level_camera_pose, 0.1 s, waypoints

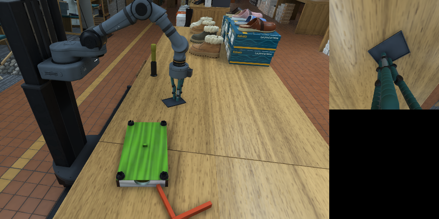R 82 594 983, 0 100 0, -79 0 -61, 16. Base. Camera 610, 1 57 82, 100 -2 0
R520649496500600500421500439016 B500500500

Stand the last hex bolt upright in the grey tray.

R520649496500600500421500438007
